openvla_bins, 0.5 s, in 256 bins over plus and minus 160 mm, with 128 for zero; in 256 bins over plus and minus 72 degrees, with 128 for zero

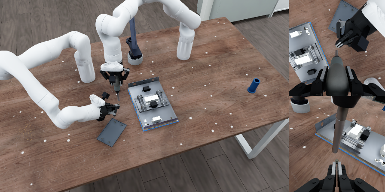R -152 58 1239, 57 -11 81, 77 41 -49, 2. L -135 -72 1123, -1 63 78, -100 -2 0, 34. Camera 1096, 1 -62 -78

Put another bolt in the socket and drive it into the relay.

128 123 131 141 128 135 0 128 128 128 128 128 128 1
